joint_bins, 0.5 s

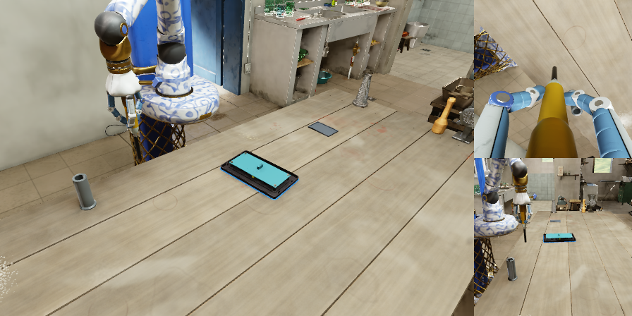R joints 25 26 -30 95 14 66 10, 374 -335 256, -2 4 -100, 37 -93 -5, 20, tips 0 -20 146, 9 17 145, -14 6 145. Torso joints 530. Base. Camera 1153 -641 679, -60 56 -57, 66 75 4

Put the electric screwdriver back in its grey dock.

179 170 130 50 141 167 94 50 128 128 128 128 128 128 128 129 129 128 128 128 128
